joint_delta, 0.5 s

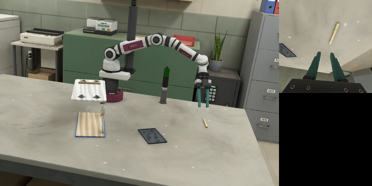R joints -81 60 54 -51 66 63, 200 573 115, 48 15 -86, -29 96 0, 32. Camera 1778 473 669, -94 -15 -32, -19 98 9

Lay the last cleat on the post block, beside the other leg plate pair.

R430543500491464543500
